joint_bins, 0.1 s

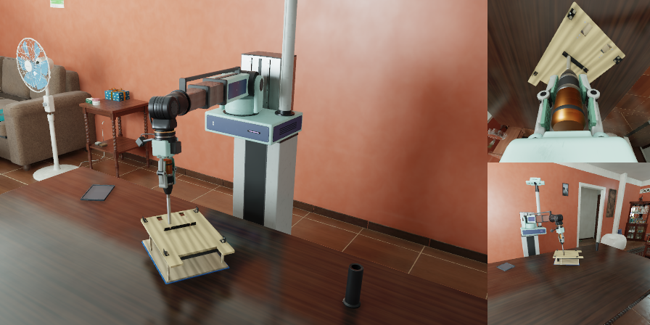R joints -15 94 127 127 5 -87 -85, 758 207 239, 9 11 -99, -98 -18 -10, 34. Torso joints 690. Base. Camera 1729 1131 792, -78 -52 -35, -56 83 3

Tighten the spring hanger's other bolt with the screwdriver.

128 127 128 128 128 129 128 0 128 128 128 128
